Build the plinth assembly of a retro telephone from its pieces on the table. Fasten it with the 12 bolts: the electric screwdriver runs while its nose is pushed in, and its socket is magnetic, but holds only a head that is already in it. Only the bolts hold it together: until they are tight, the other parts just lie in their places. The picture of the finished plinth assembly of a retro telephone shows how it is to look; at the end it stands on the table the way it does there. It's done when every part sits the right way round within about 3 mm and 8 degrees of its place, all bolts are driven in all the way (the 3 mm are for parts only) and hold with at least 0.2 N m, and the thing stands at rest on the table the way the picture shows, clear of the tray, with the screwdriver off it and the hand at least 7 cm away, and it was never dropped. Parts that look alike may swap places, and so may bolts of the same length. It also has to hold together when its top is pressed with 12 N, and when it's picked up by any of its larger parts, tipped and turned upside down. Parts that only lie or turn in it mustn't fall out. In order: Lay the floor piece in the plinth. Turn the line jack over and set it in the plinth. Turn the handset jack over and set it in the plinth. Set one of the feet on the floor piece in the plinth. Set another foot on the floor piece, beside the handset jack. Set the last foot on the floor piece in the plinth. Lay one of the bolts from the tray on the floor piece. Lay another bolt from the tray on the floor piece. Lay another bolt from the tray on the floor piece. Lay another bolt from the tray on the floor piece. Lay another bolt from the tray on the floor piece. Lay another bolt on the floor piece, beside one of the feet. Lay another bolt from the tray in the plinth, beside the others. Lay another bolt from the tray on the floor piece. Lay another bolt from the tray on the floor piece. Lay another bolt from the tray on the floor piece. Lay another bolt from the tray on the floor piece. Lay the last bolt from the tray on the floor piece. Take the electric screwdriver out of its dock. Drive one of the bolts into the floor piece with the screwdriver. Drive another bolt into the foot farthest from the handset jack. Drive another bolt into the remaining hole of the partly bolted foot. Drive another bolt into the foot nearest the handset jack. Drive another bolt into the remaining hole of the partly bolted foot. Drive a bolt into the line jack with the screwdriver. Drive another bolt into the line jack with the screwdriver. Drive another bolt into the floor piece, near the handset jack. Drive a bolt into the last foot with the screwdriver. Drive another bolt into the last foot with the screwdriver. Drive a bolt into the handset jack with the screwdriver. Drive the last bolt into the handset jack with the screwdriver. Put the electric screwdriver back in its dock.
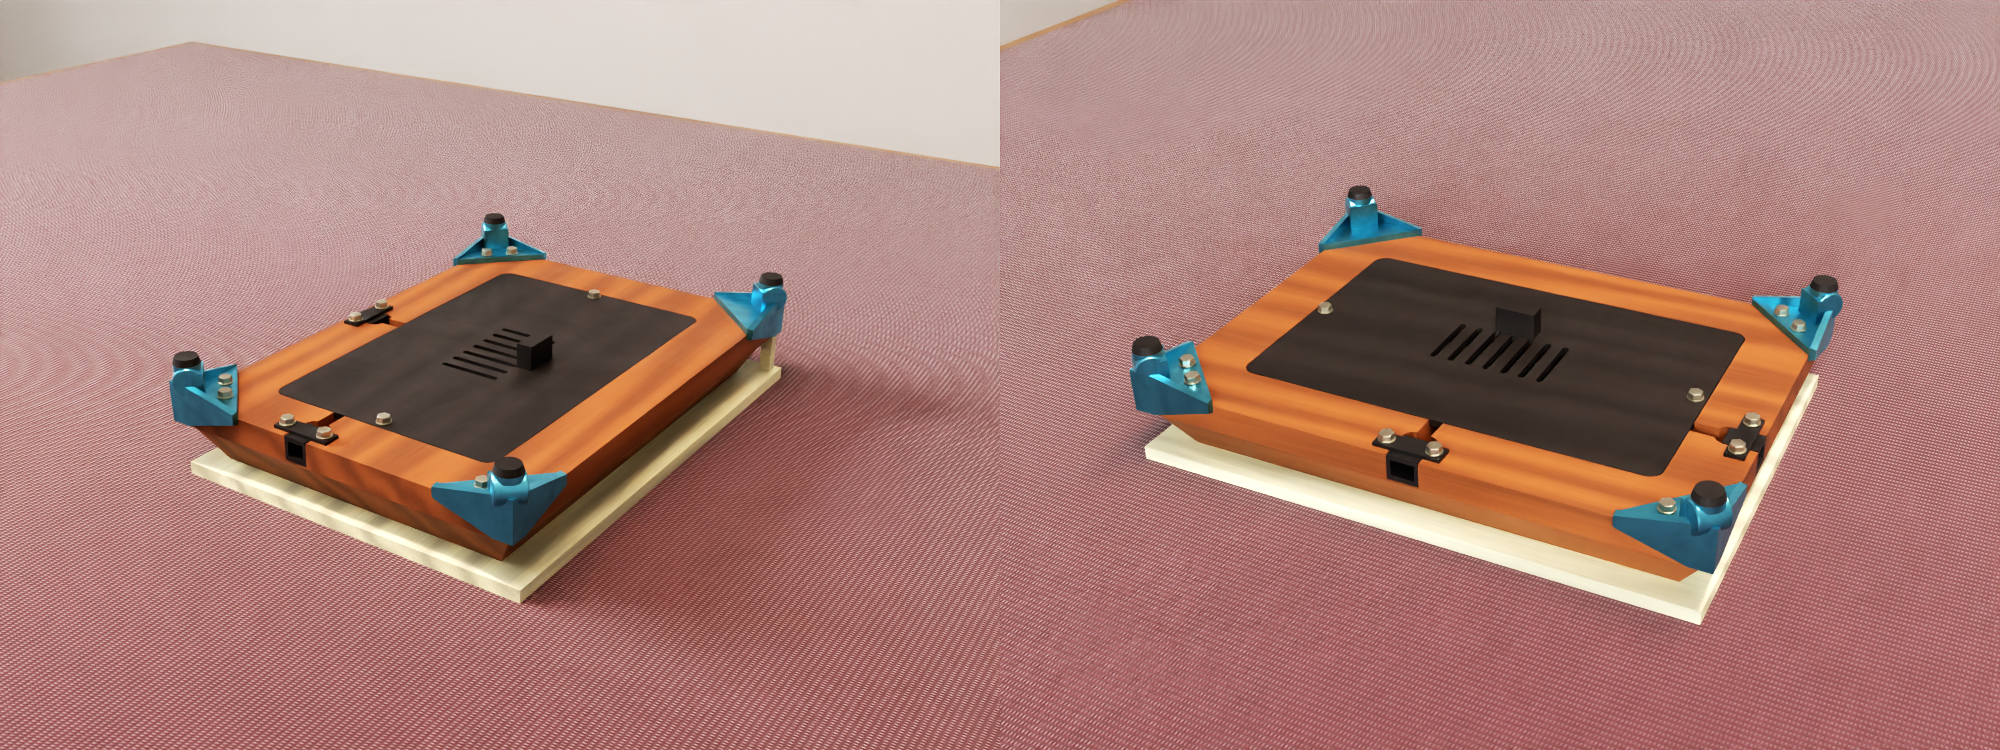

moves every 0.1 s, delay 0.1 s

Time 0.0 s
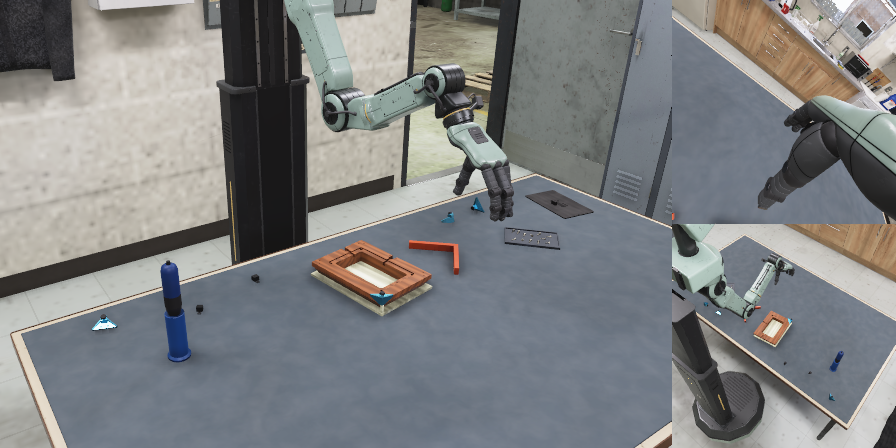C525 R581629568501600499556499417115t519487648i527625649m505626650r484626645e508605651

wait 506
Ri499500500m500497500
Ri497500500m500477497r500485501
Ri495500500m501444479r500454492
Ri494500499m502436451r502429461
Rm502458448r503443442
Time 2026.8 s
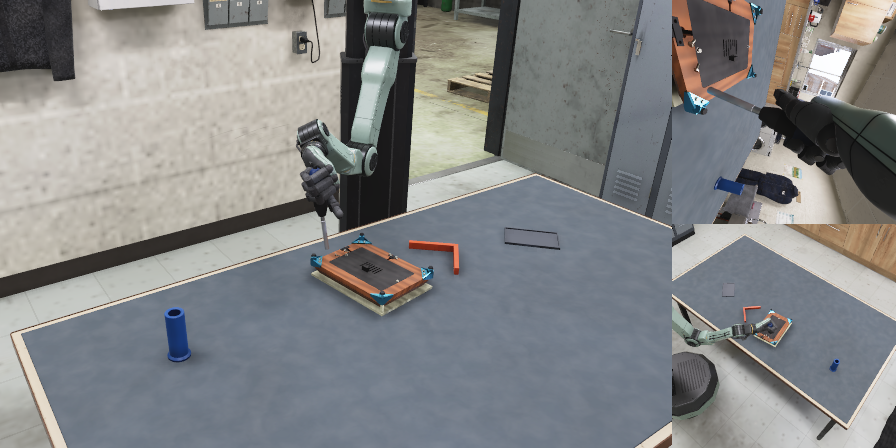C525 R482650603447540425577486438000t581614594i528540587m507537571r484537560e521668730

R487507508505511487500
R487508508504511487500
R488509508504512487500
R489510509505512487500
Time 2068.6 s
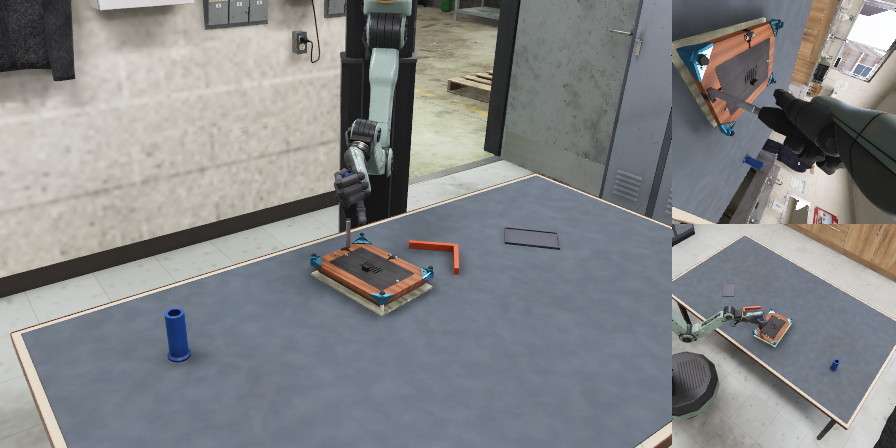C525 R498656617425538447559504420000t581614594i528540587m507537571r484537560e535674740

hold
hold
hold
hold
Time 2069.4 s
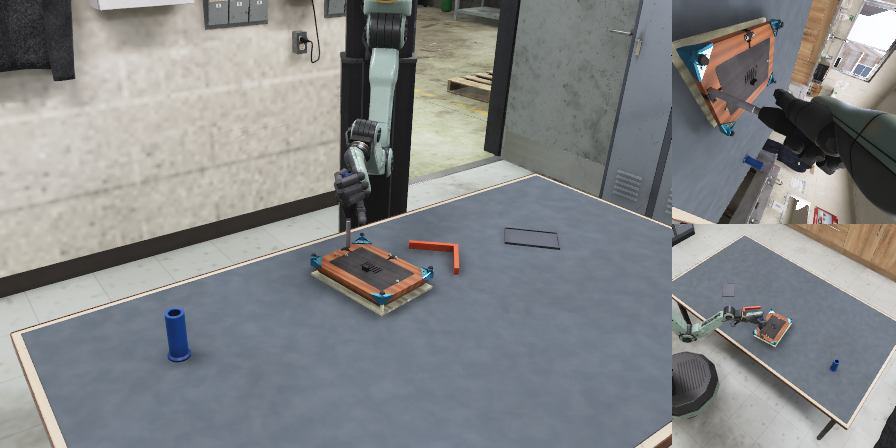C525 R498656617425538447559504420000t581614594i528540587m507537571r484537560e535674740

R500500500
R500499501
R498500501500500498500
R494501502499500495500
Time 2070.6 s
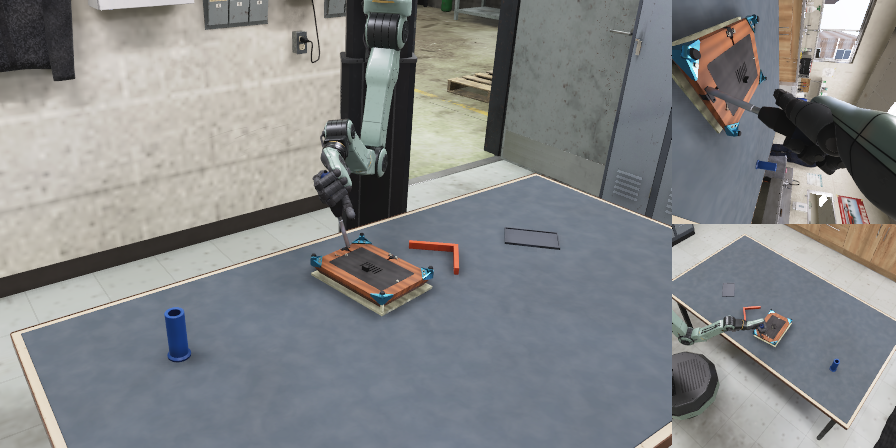C525 R489659619439556444557482420000t581614594i528540587m507537571r484537560e529673741

R492501502499500493500
R495494501
R493493499502501497500
R488497496504504493500
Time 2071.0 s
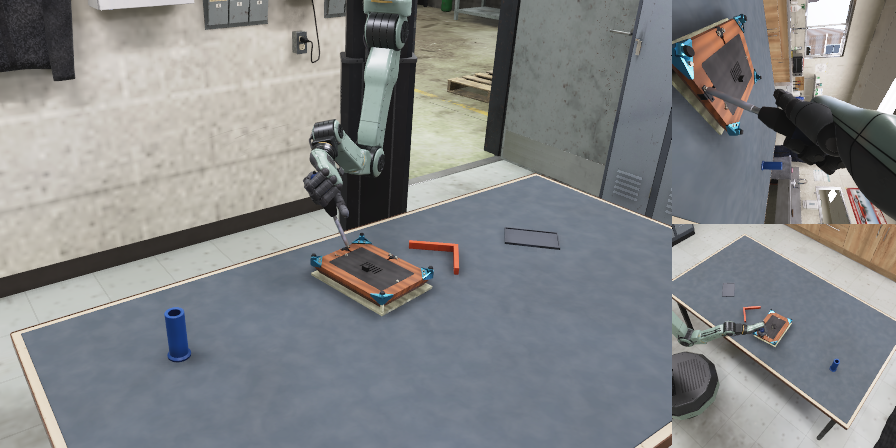C525 R485660619445561443555475420000t581614594i528540587m507537571r484537560e527673741

R482502493505506489500
R478507491506507487500
R476511492507508485500
R477512493507509485500
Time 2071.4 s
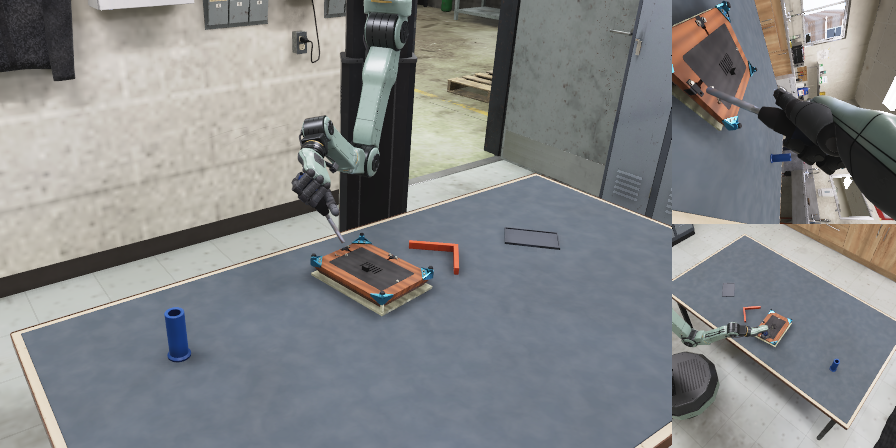C525 R478662617450572451545473415000t581614594i528540587m507537571r484537560e522670734

R479513494507509485500
R481514496507508485500
R483515496506508486500
R484517496506508486500
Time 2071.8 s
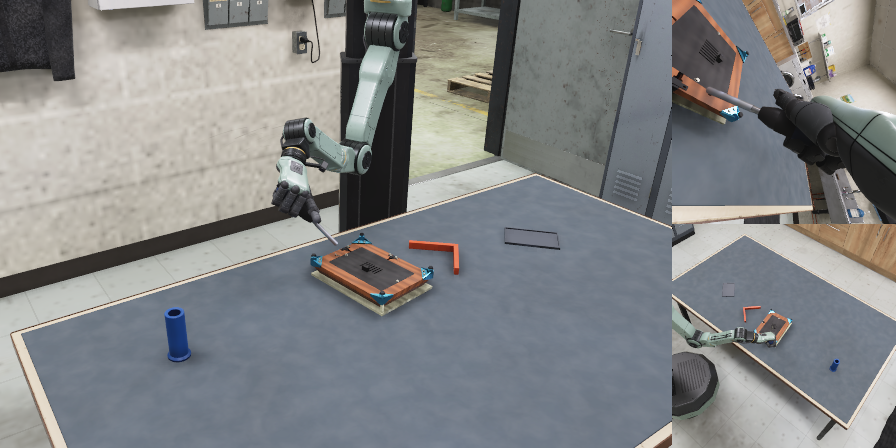C525 R469669614463586466527475407000t581614594i528540587m507537571r484537560e515664726

R487517498506507488500
R490515499504506491500
R494510500502503494500
R498504501501501497500
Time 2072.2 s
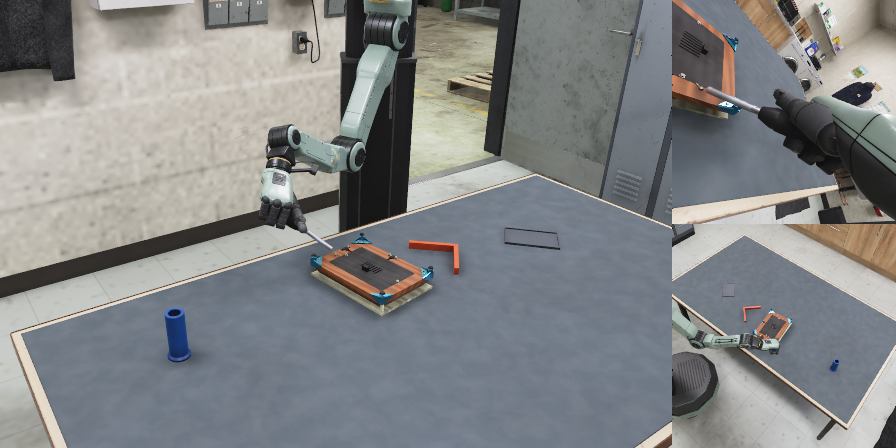C525 R463677613476594476513479403000t581614594i528540587m507537571r484537560e510661722

hold
hold
hold
hold
hold
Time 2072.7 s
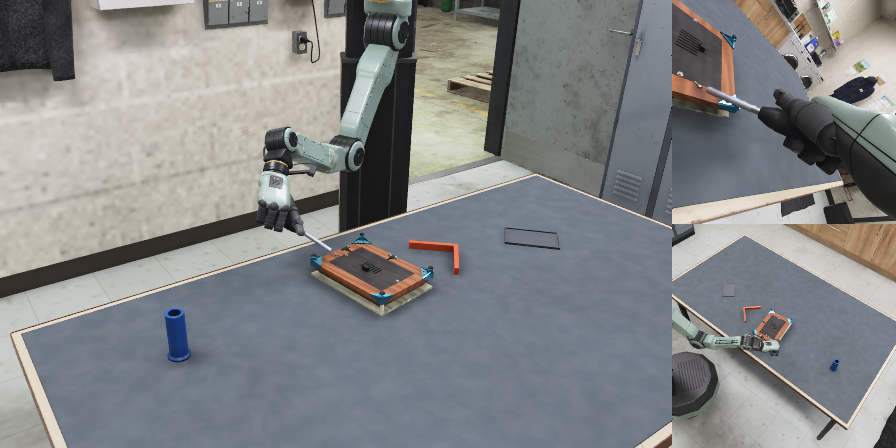C525 R463678613478595477511479403000t581614594i528540587m507537571r484537560e509660722

hold
R500498500500500500500
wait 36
R502502500
R504506500
R505507500
R505504501
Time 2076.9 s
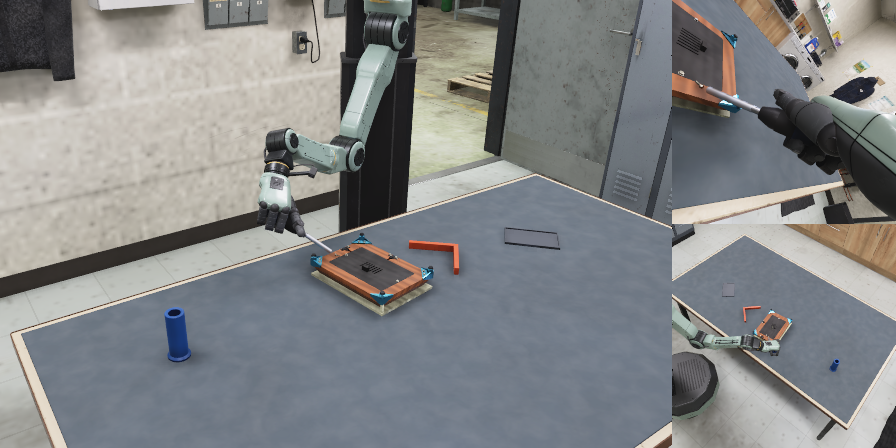C525 R464679613478595477511479403000t581614594i528540587m507537571r484537560e510661722

R505502501
R505500500
R505499500
R507499499
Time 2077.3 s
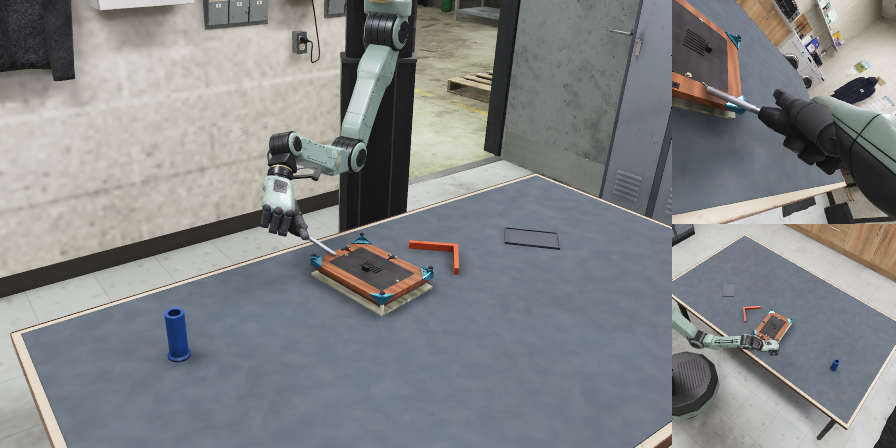C525 R466681613478595477511479403000t581614594i528540587m507537571r484537560e511662723

R509499499
R510499500
R511499500
R512499500
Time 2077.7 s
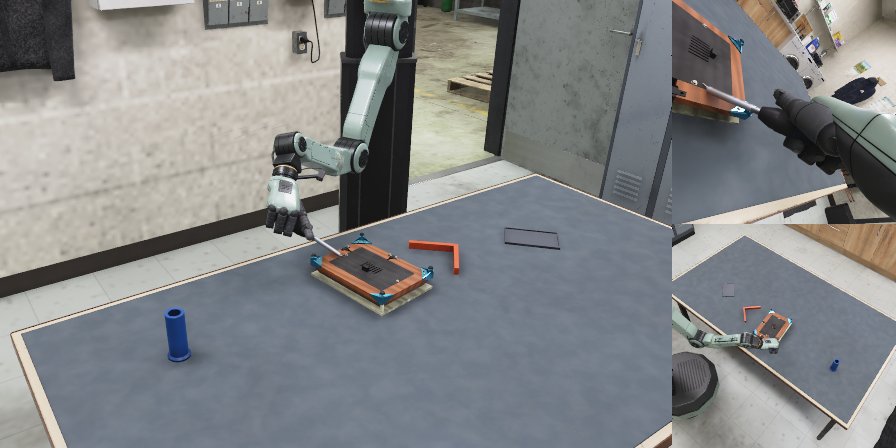C525 R469681613478595477511479403000t581614594i528540587m507537571r484537560e513663724

R512499500
R512499500
R512499499
R513499499
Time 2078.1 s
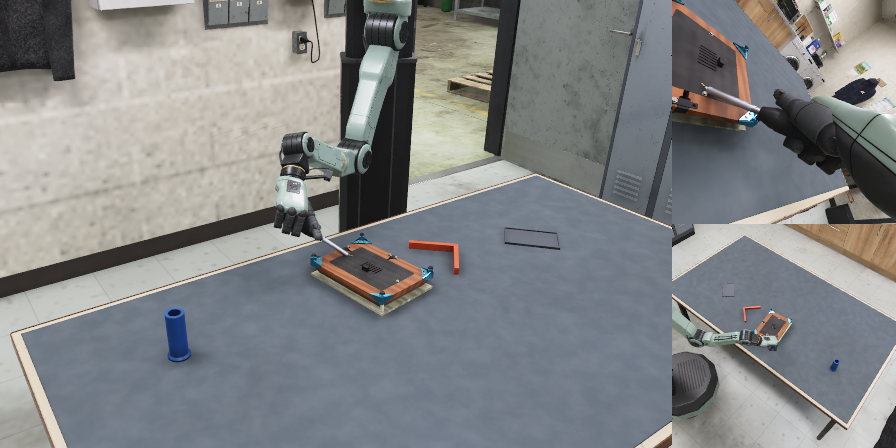C525 R474681613478595477511479403000t581614594i528540587m507537571r484537560e516664724

R513499499
R512499500
R511499500
R511499499
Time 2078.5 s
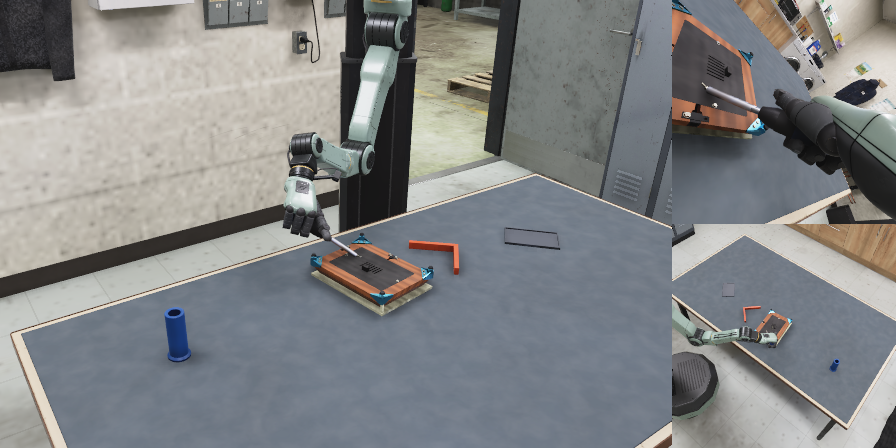C525 R480681612478595477511479403000t581614594i528540587m507537571r484537560e518665725

R512499498
R513499499
R512499499
R512500499
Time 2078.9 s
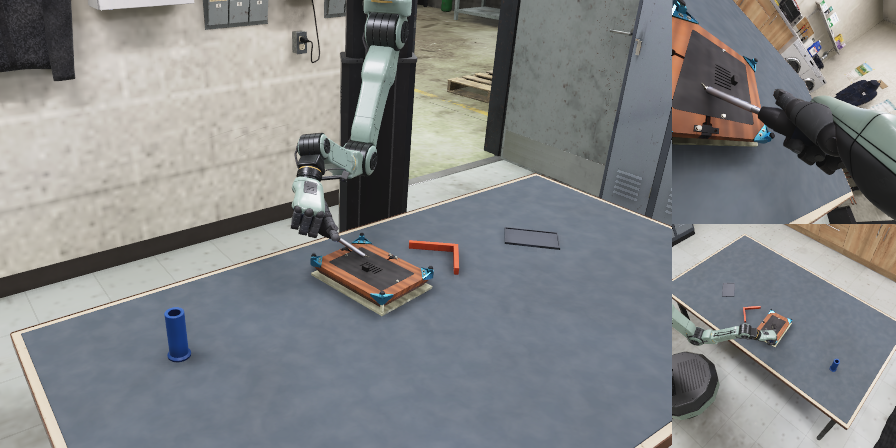C525 R485681612478595477511479403000t581614594i528540587m507537571r484537560e521665725

R512499499
R511499499
R508499499
hold
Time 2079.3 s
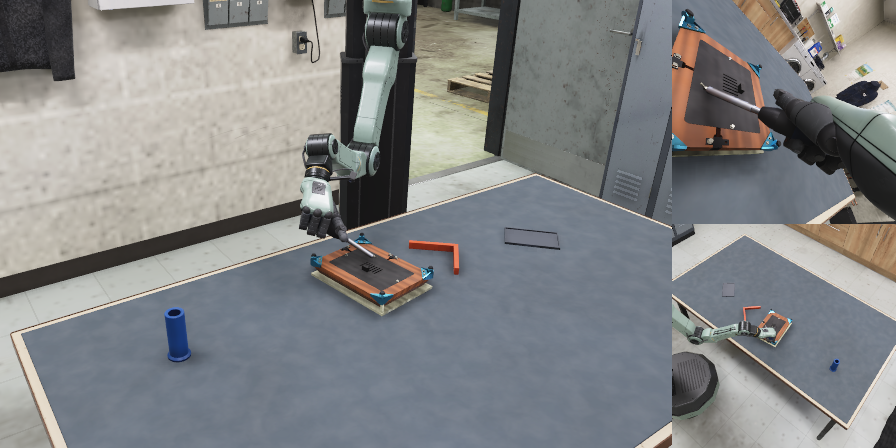C525 R490681611478595477511479403000t581614594i528540587m507537571r484537560e523666726

hold
hold
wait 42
R501499501500501500500
R503499502500503500500
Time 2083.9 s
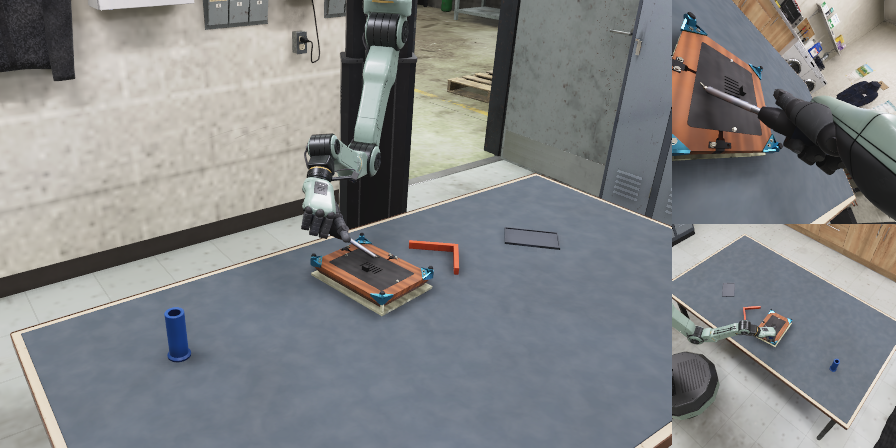C525 R491681611478595477511479403000t581614594i528540587m507537571r484537560e523666726

R505499503500503500500
R506498503500503500500
R506499503500503500500
R505499503500503500500
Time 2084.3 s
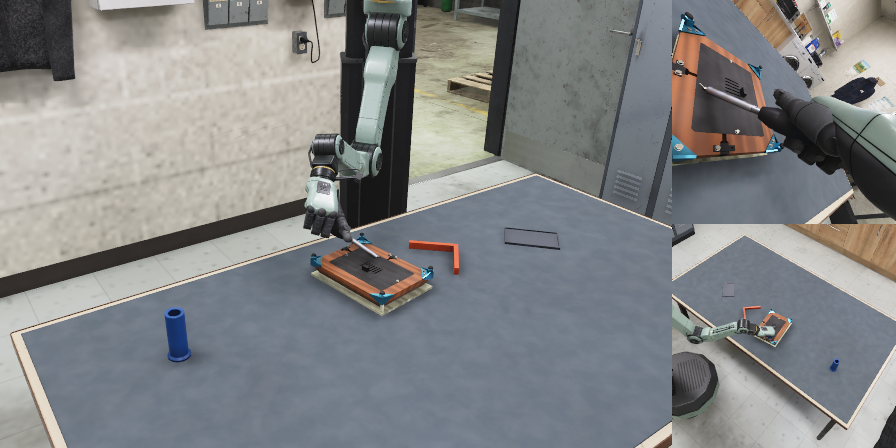C525 R492681612477595478507479402000t581614594i528540587m507537571r484537560e525667727

R505499503500503500500
R505499503500504500500
R505499503500503500500
R505498503500503500500
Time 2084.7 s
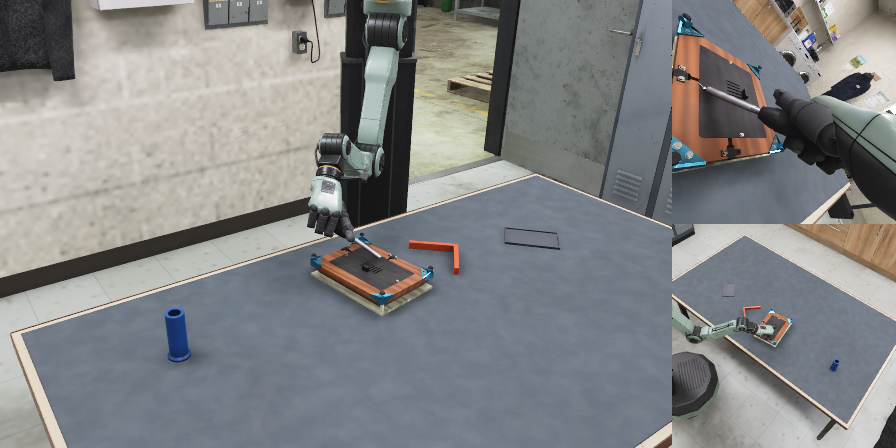C525 R495681613476595479502479402000t581614594i528540587m507537571r484537560e527668728

R505498502500503501500
R505496501501501502500
R505494500501500503500
R504493500501500504500
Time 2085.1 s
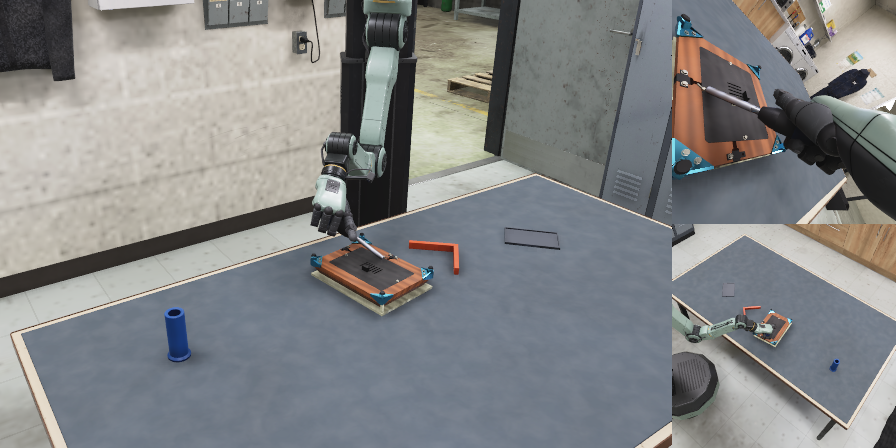C525 R497680614473594480499479402000t581614594i528540587m507537571r484537560e528669729

R505491500502500506500
R506488500502500508500
R508486499502500510500
R509485498503500511500
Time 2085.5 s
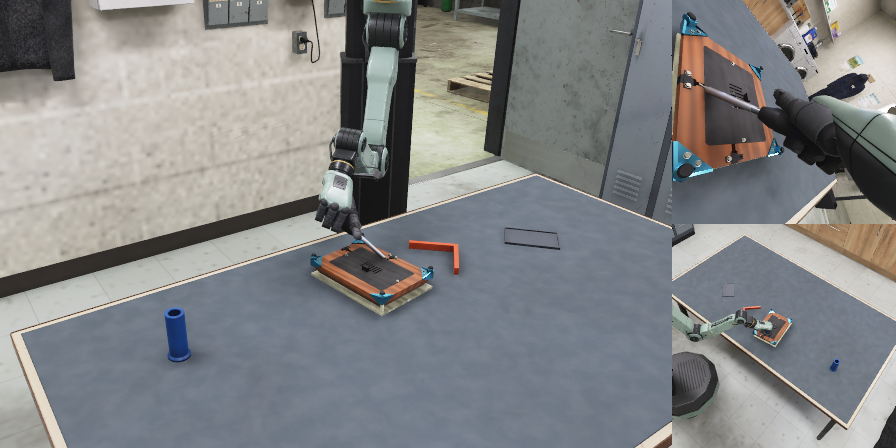C525 R498677614465592482501481402000t581614594i528540587m507537571r484537560e530668727

R511484498503500512500
R513483498503500513500
R514483498504500514500
R516482497504500515500
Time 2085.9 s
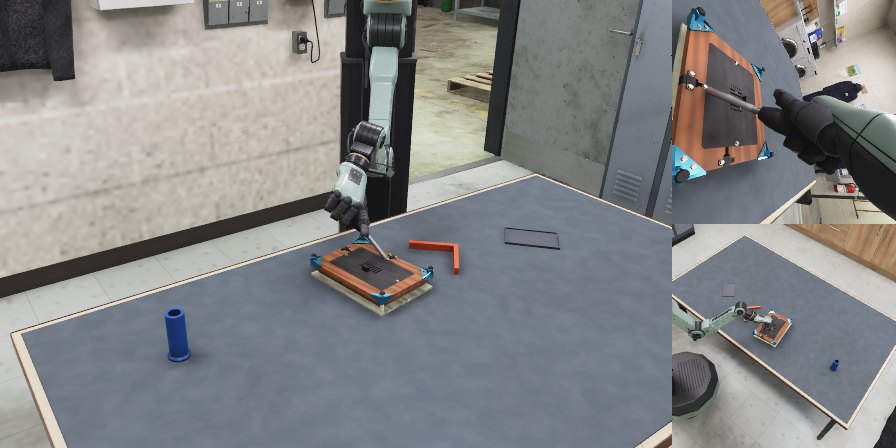C525 R502670613448584486504486401000t581614594i528540587m507537571r484537560e535667724

R518481496504500516500
R519481496504500517500
R520483497504500517500
R521484496504500516500
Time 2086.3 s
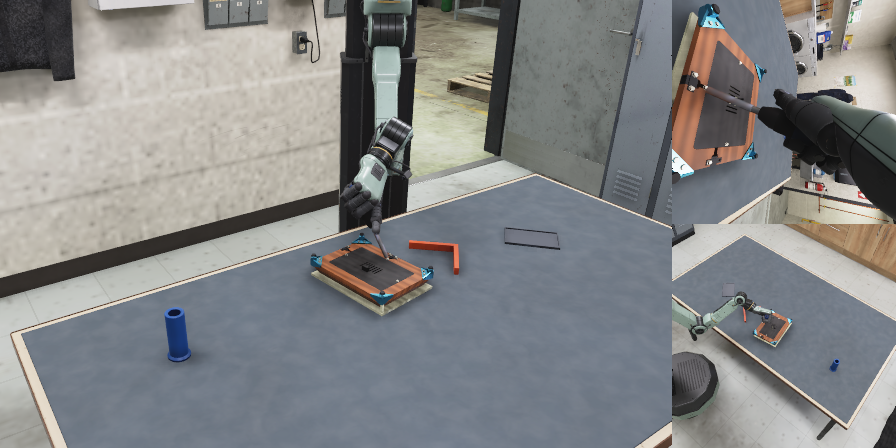C525 R509662612429569491507494400000t581614594i528540587m507537571r484537560e542665720

R521485494505500516500
R522487492506499516500
R522489491506499515500
R521491492506499514500
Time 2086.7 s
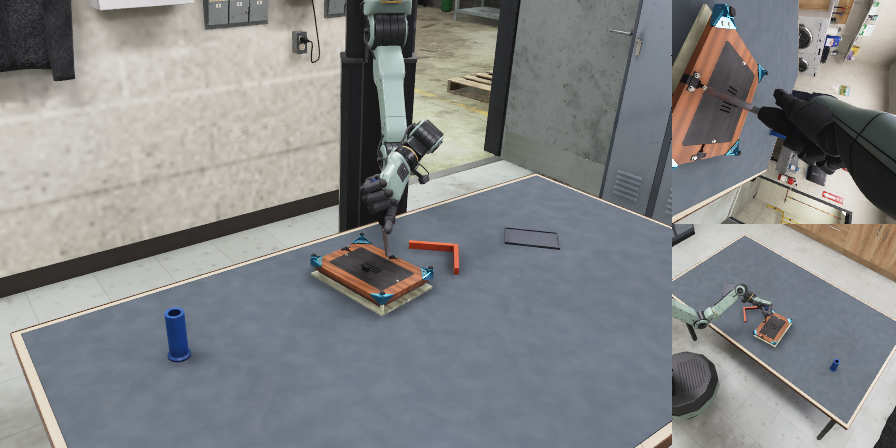C525 R517655610413549495508503400000t581614594i528540587m507537571r484537560e549662716

R518493493505499512500
R512495495504500508500
R507496497502500504500
hold
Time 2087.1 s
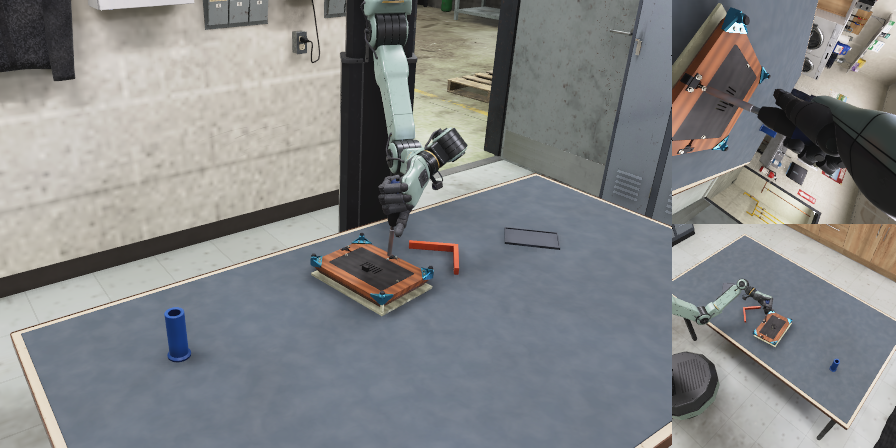C525 R524651607405533498507512401000t581614594i528540587m507537571r484537560e555659712

hold
hold
hold
R500500500
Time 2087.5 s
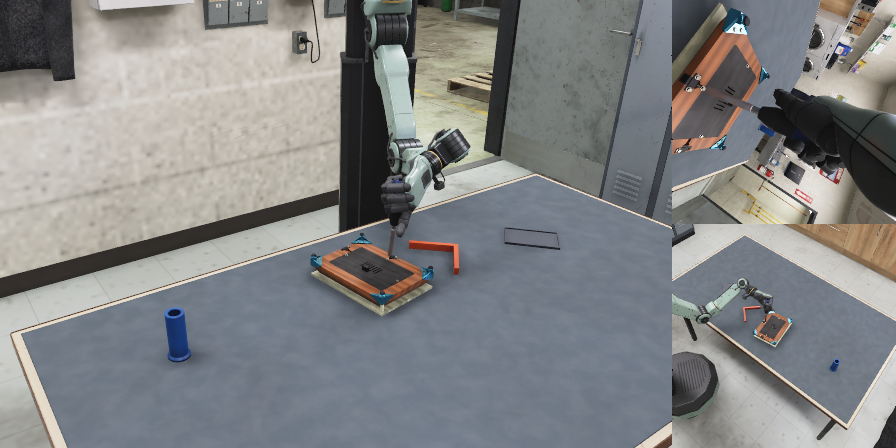C525 R525651606405531497507513401000t581614594i528540587m507537571r484537560e556659712

hold
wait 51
R497501502499500498500
R494503505497500497500
R493504506496500497500
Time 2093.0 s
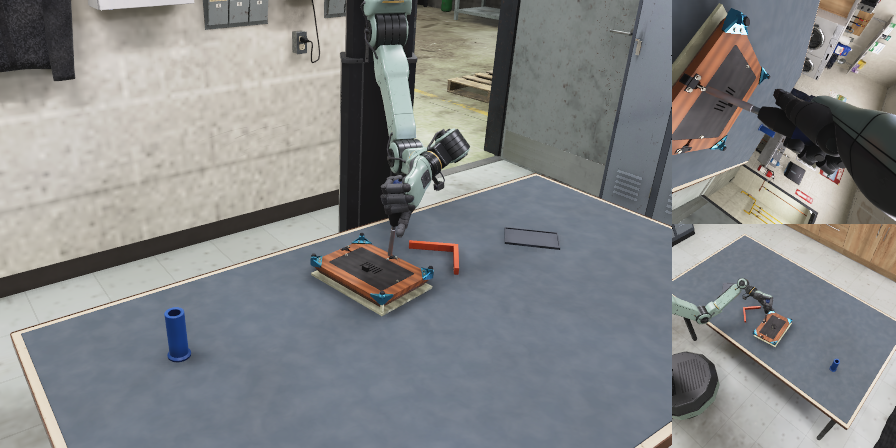C525 R524652607405532497507512401000t581614594i528540587m507537571r484537560e555659713

R495503505496500497500
R497503503
R499503501499500499500
R500503500
